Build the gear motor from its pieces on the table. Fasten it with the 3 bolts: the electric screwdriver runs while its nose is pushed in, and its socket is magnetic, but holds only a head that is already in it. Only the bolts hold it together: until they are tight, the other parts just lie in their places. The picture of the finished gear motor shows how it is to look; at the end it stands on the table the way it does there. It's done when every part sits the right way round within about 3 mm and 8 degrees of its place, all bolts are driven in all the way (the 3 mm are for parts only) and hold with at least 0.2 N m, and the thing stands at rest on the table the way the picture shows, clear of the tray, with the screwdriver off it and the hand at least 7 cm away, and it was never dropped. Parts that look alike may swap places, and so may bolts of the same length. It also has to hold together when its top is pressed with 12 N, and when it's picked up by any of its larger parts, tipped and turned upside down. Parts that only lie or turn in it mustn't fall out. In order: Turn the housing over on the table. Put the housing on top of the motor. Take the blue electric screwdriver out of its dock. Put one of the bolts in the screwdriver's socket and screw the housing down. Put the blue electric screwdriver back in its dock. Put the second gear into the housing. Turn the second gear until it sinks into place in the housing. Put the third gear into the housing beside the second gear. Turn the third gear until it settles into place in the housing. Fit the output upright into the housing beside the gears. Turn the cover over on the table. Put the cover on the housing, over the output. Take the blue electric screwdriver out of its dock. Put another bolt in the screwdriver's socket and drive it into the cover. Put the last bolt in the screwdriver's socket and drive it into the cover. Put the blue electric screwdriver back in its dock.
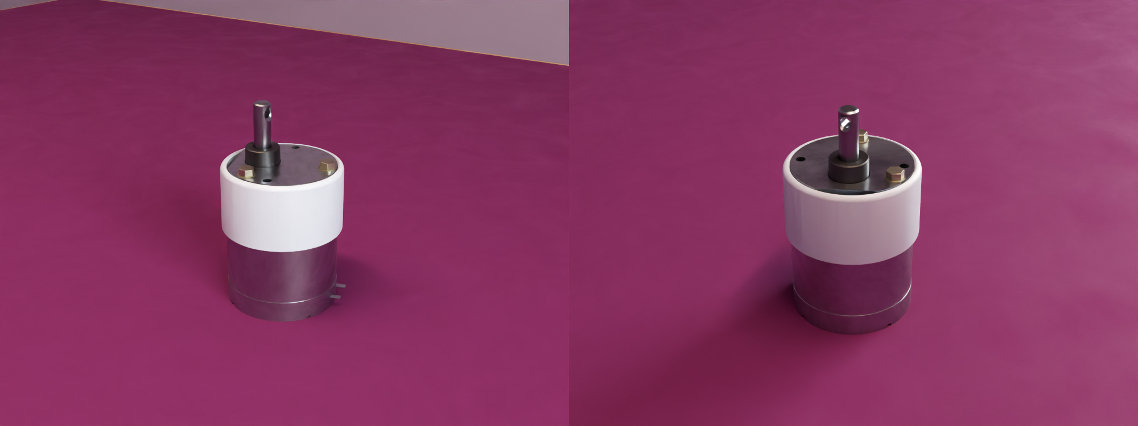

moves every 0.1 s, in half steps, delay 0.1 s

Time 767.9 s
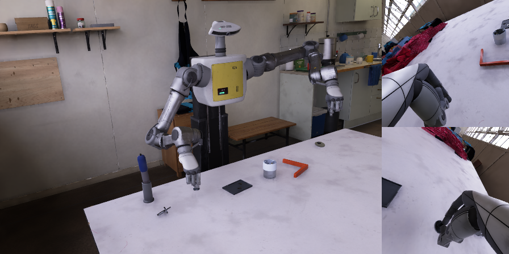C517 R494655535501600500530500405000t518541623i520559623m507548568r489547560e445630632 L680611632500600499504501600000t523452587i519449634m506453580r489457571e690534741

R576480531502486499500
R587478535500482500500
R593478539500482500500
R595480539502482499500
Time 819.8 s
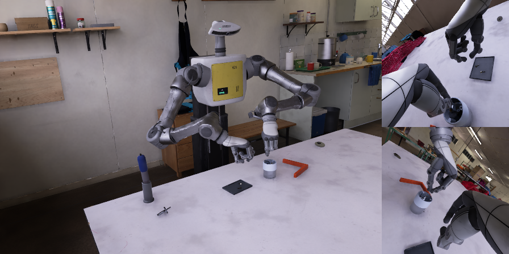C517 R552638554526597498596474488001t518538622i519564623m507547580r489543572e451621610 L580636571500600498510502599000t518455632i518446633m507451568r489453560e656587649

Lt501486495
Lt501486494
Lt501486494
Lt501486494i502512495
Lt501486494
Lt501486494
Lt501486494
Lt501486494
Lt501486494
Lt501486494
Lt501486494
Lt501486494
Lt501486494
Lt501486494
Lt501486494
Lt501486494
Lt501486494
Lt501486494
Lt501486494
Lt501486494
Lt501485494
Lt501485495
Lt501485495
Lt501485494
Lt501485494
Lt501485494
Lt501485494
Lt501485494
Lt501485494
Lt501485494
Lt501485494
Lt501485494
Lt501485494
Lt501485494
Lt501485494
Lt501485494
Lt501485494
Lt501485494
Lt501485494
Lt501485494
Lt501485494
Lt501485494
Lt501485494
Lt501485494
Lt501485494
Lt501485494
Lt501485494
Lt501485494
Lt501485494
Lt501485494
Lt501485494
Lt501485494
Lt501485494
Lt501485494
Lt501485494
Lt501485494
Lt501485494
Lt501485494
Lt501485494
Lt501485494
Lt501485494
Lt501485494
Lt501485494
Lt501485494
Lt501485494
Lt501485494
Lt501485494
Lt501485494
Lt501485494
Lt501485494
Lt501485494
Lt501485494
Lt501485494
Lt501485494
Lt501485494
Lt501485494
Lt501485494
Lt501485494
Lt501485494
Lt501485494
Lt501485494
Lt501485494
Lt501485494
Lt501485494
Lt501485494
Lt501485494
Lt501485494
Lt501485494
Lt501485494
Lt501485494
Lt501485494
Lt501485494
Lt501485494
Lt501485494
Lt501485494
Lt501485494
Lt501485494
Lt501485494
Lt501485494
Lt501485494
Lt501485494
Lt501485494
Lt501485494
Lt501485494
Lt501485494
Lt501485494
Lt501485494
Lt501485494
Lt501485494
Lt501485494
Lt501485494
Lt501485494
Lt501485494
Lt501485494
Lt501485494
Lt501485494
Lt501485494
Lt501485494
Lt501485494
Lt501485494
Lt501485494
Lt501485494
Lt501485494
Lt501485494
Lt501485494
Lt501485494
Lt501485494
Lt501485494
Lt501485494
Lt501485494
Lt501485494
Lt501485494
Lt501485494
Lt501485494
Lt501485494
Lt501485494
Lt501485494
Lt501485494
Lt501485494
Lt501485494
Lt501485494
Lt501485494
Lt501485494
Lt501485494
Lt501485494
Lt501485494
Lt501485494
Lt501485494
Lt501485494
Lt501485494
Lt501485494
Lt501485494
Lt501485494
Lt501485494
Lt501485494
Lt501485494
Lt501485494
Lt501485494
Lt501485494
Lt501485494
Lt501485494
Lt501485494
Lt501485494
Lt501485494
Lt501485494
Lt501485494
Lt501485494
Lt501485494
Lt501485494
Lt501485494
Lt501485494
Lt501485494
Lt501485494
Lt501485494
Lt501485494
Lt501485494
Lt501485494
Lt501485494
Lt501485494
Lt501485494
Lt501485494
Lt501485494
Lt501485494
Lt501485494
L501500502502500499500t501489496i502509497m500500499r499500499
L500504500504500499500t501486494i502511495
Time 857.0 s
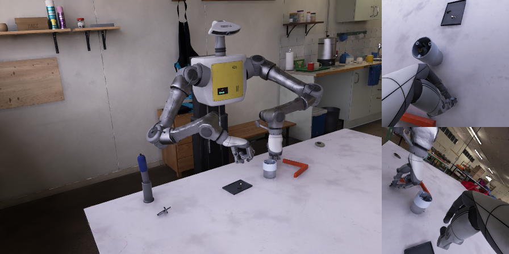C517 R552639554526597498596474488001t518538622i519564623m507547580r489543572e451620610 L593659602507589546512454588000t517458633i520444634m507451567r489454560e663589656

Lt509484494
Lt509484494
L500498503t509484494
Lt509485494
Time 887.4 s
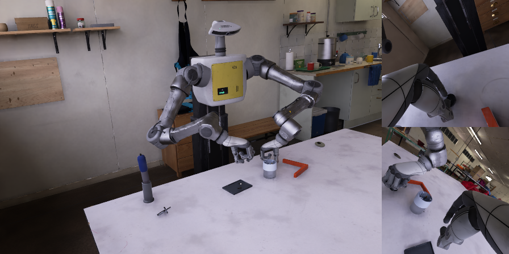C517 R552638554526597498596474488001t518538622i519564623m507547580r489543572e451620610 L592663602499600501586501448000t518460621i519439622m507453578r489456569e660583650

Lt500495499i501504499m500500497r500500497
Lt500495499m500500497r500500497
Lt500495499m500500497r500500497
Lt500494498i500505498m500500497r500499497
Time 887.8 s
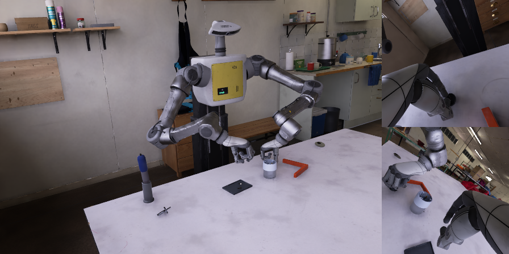C517 R552638554526597498596474488001t518538622i519564623m507547580r489543572e451620610 L592663602499600500586501448000t518459622i520440622m507453574r489456565e660583650

Lt500494498m500500497r500499497
L501498504i501506498m500500497r500499497
L500496503t500494498m500499497r500499498
L500494503t500493498r500499498
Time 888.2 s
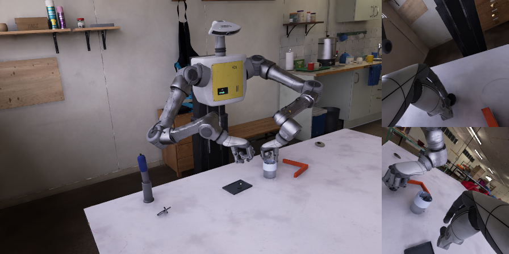C517 R552639554526597498596474488001t518538622i519564623m507547580r489543572e451620610 L592663602499600501586501448000t518459622i519440623m507453570r489455562e660583650

L501488502t501493497m500499498r500499499
L501484502t501493498i501507497m500499499r500499499
L501474502
L500468503t501493498
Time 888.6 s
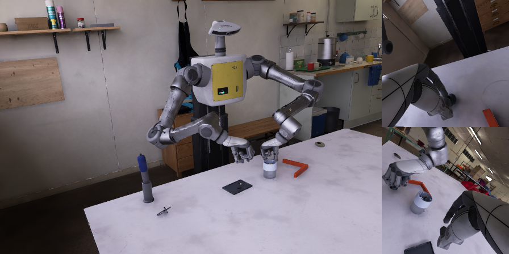C517 R552638554526597498596474488001t518538622i519564623m507547580r489543572e451620610 L592661602499600501586501448000t518458622i520440623m507452568r489454560e660582650

L500468503i501508496
L500476503t501492497
L500486503t501492497
Lt501492497
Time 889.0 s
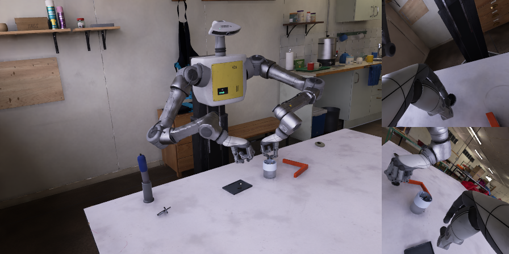C517 R552638554526597498596474488001t518538622i519564623m507547580r489543572e451620610 L592655602499600500586501448000t518459622i519440623m507451568r489454560e662579650

Lt501492497
Lt501492497
Lt501492497
Lt501492497
Lt501492497
Lt501492497
Lt501492497
Lt501492497
Lt501492497
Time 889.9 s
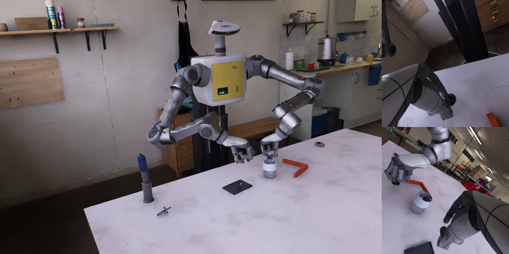C517 R552638554526597498596474488001t518538622i519564623m507547580r489543572e451620610 L592655602499600501586501448000t518459623i519440623m507451568r489454560e662579650

Lt501492497
Lt501492497
Lt501492497
Lt501492497
Lt501492497
Lt501492496
Lt501492496
Lt501492497
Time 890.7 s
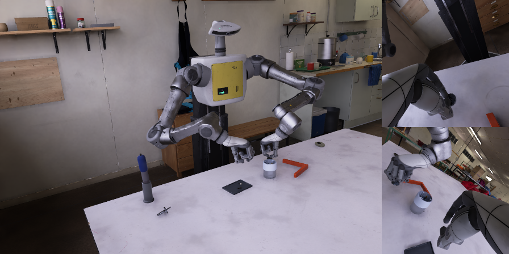C517 R552638554526597498596474488001t518538622i519564623m507547580r489543572e451620610 L592655602499600501586501448000t518458623i519440623m507451568r489454560e662579650

Lt501492497
Lt501493497
Lt501492497
Lt501492497
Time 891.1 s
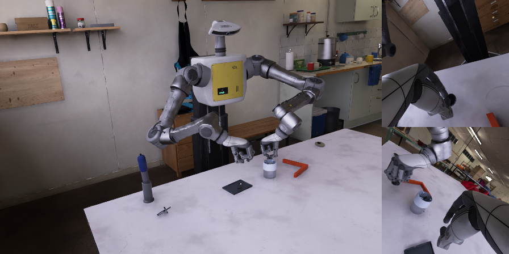C517 R552638554526597498596474488001t518538622i519564623m507547580r489543572e451620610 L592655602499600501586501448000t518458622i519440623m507451568r489454560e662579650

Lt501492497
Lt500492497
Lt500493497
Lt500493497
Lt500492497
Lt500492497
Lt500492497
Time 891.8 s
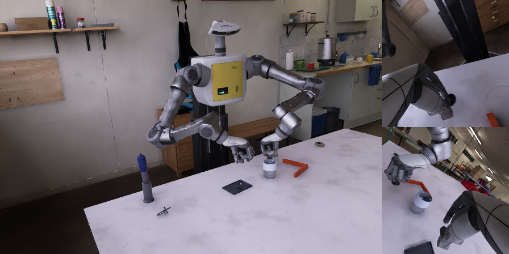C517 R552638554526597498596474488001t518538622i519564623m507547580r489543572e451620610 L592655602499600501586501448000t518458622i519440623m507451568r489454560e662579650

Lt500493497
Lt500493497
Lt500492497
Lt500492497
Lt500492497
Lt500493497
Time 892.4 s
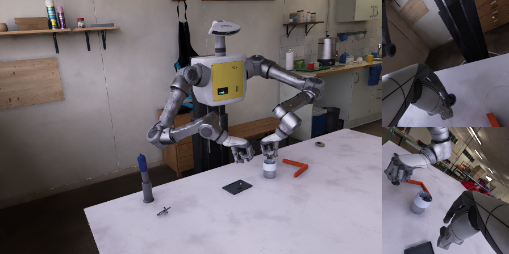C517 R552638554526597498596474488001t518538622i519564623m507547580r489543572e451620610 L592655602499600501586501448000t518458623i519440623m507451568r489454560e662579650

Lt500493497
Lt500493497
Lt500492497
Lt500492497
Lt500493497
Lt500493497
Lt500493497
Lt500493497
Lt500493497
Lt500493497
Lt500493497
Lt500493497
L501492502498498501500t500493497
L502482499498492501500t500493497e506486501
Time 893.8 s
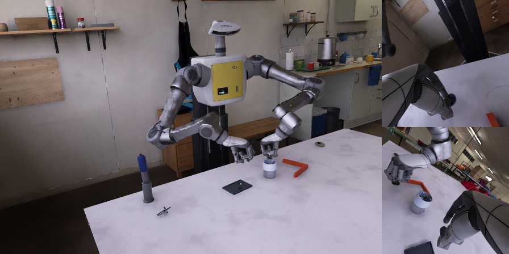C517 R552638554526597498596474488001t518538622i519564623m507547580r489543572e451620610 L592655602499600501586501448000t518459622i519440623m507451568r489454560e662579650

L500462497500484500500t500493497
L499444496499476498500t500493497
L494434487500468500500t500493497
L493432472500460500500t500493497
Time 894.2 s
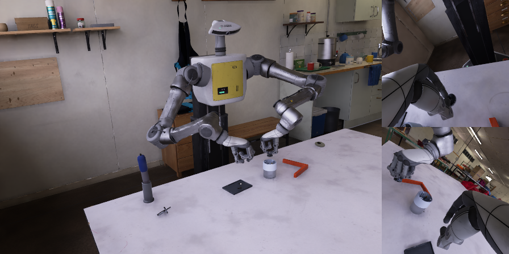C517 R552639554526597498596474488001t518538622i519564623m507547580r489543572e451620610 L591648601500600500591500458000t518459622i519440623m507451568r489454560e665574651

L486444454500456500500t500493497
L483460437498454501500t500493497i502508496e491478482
L477478421498456501500t500493497
L474490410498456501500t500493497
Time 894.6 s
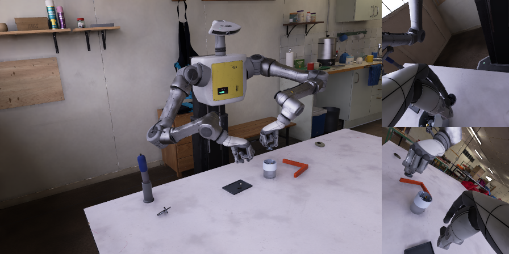C517 R552638554526597498596474488001t518538622i519564623m507547580r489543572e451620610 L588637592500600500599500487000t518459622i519440623m507451568r489454560e666568651

L475498415498460501500t500493497
L479502429497466500500t500493497
L487504449497474500500t500493497
L492508468497482500500t500492497
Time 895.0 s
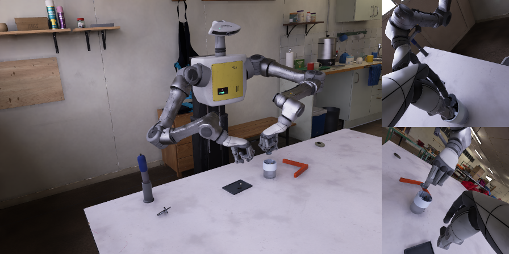C517 R552639554526597498596474488001t518538622i519564623m507547580r489543572e451620610 L583636575499600500599500515000t518459622i520440623m507451568r489454560e659568644

L495512481497488500500t500492497
L498518491497494500500t500492497
L500520497497496500500t500492497
L500520500t500492497e493510498
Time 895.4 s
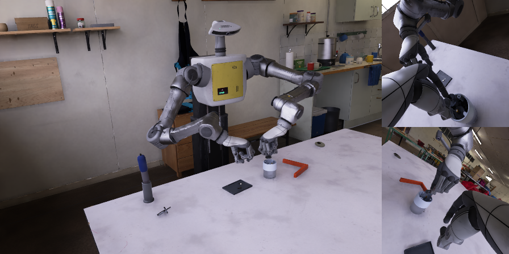C517 R552638554526597498596474488001t518538622i519564623m507547580r489543572e451620610 L582639570500600500597500524000t518459623i520440623m507451568r489454560e656569642

L500516503t501492497
L500510503t501492497
L501506504t501492497
Lt501492497
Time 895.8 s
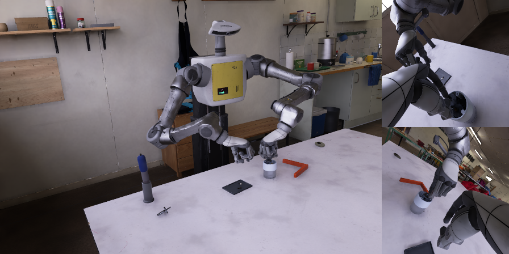C517 R552638554526597498596474488001t518538622i519564623m507547580r489543572e451620610 L582643569500600499597501525000t518459623i520440623m507451568r489454560e655571642

Lt501492497
L500498503t501492497
Lt501492497
Lt501492497
Lt501492497
Lt501492497
Lt501492497
Lt501492497
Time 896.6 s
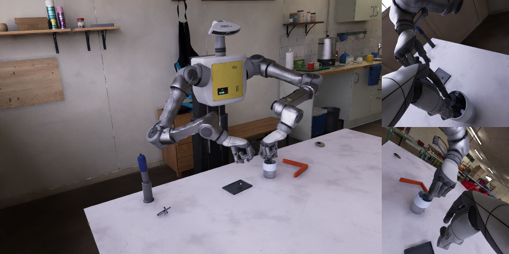C517 R552638554526597498596474488001t518538622i519564623m507547580r489543572e451620610 L582643569500600499597501525000t518459623i520440623m507451568r489454560e655571642

Lt501492497
Lt501492497
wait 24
Lt502492497
Lt502492497
Lt502492497
Lt502492497
Lt502492497
Lt502492497
Lt502492497
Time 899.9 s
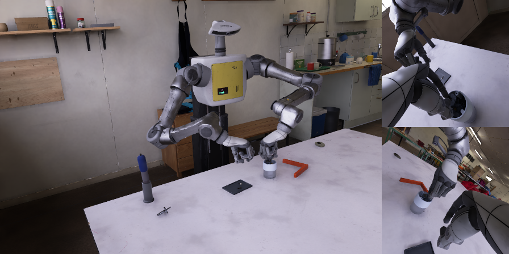C517 R552638554526597498596474488001t518538622i519564623m507547580r489543572e451620610 L582643569500600499597501525000t518459623i520441623m507451568r489454560e655571642

Lt502492497
Lt502492497
Lt503492497
Lt503492497
Lt503492497
Lt503492497
Lt503492497
Lt503492497
Lt503492497
Lt503492497
Lt503492497
Lt503492497
Lt503492497
Lt503492497
Lt503492497
Lt503492496
Lt503492496
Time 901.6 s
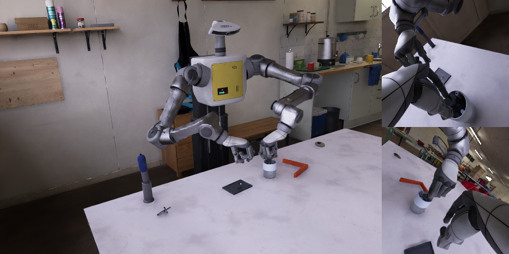C517 R552638554526597498596474488001t518538622i519564623m507547580r489543572e451620610 L582643569500600499597500525000t518459623i520441623m507451568r489454560e655571642

Lt503492496
Lt503492497
Lt503492497
Lt503492497
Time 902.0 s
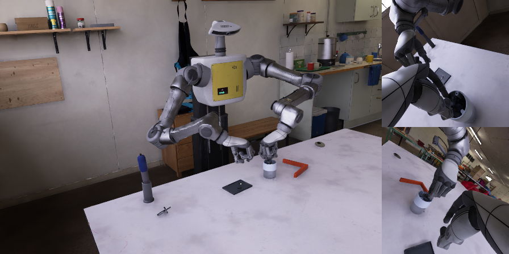C517 R552638554526597498596474488001t518538622i519564623m507547580r489543572e451620610 L582643569500600499597500525000t518459623i520440623m507451568r489454560e655571642

Lt503492497
Lt503492497
Lt503492497
Lt503492497
Lt503492497
Lt504492497
Lt504492497
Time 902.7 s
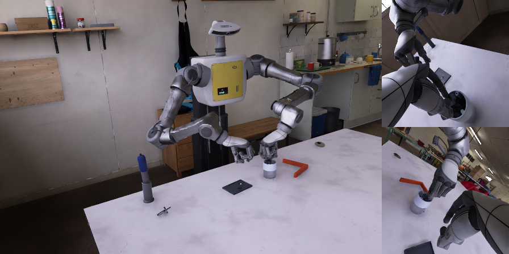C517 R552638554526597498596474488001t518538622i519564623m507547580r489543572e451620610 L582643569500600499597501525000t518459623i520440623m507451568r489454560e655571642

Lt504492497
Lt504492497
Lt504492497
Lt504492497
Lt504492497
Lt504492497
Lt504492497
Lt504492497
Lt504492497
Lt504492497
Lt504492497
Lt504492497
Lt504492497
Lt504492497
Lt504492497
Lt504492497
Lt504492497
Lt504492497
Lt504492497
Lt504492497
Lt504492497
Lt504492496
Lt504492496
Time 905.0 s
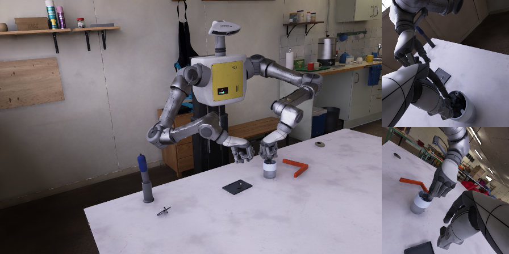C517 R552638554526597498596474488001t518538622i519564623m507547580r489543572e451620610 L582643569500600499597500525000t518459623i520440623m507451568r489454560e655571642

Lt504492497
Lt504492497
Lt504492497
Lt504492497
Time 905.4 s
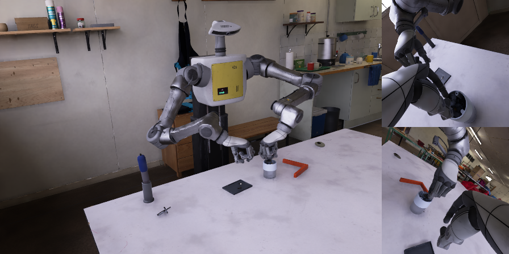C517 R552638554526597498596474488001t518538622i519564623m507547580r489543572e451620610 L582643569500600499597501525000t518459623i520440623m507451568r489454560e655571642

Lt504492497
Lt504492497
Lt504492497
Lt504492497
Lt504492497
Lt504492497
Lt504492497
Lt504492497
Lt504492497
Lt504492497
Lt504492497
Lt504492497
Lt504492497
Lt504492497
Lt504492497
Lt504492497
Lt504492497
Lt504492497
Lt504492497
Lt504492497
Lt504492497
Lt504492497
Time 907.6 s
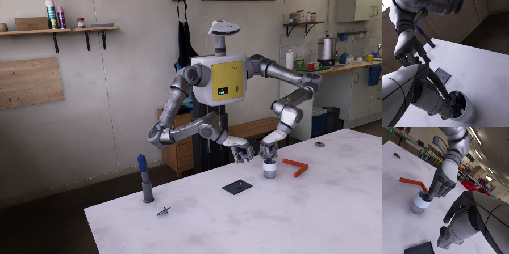C517 R552638554526597498596474488001t518538622i519564623m507547580r489543572e451620610 L582643569500600499597501525000t518459623i520440623m507451568r489454560e655571642

Lt504492497
Lt504492497
Lt504492497
Lt504492497
Lt504492497
Lt504492497
Lt504492497
Lt504492497
Lt504492497
Lt504492497
Lt504492497
Lt504492496
L500498503t504492496
L498500501t504492497
L498502501501502502500t504492497
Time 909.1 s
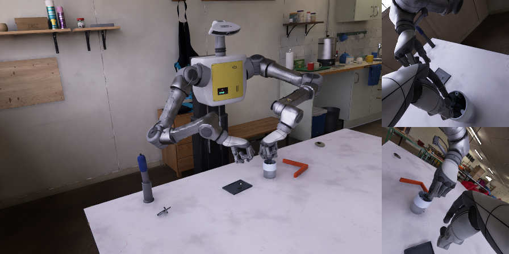C517 R552638554526597498596474488001t518538622i519564623m507547580r489543572e451620610 L582643569500600499597501525000t518459622i520440624m507451568r489454560e655571642

L498502501t504492497
L500502500t504492497
Lt504492497
L501500502t504492497
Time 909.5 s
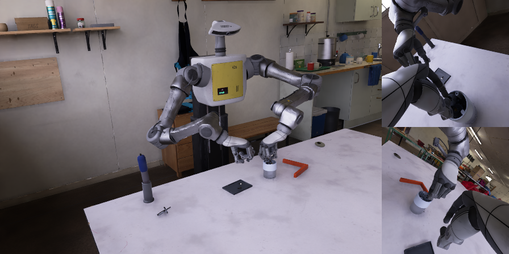C517 R552638554526597498596474488001t518538622i519564623m507547580r489543572e451620610 L581644569499600500597501524000t518459623i520440624m507451568r489454560e654572641

L501500504t504492497
Lt504492497
Lt504492497
Lt504492497
L500498503t504492497
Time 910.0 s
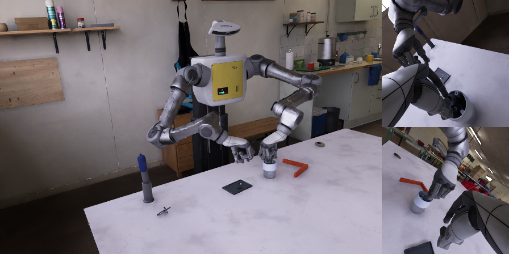C517 R552638554526597498596474488001t518538622i519564623m507547580r489543572e451620610 L581644569499600500597501524000t518459623i520440624m507451568r489454560e654572642

L498498501t504492497
Lt504492497
Lt504492497
L501498502t504492497
Lt504492497
L503500503t504492497
L502500506t504492497
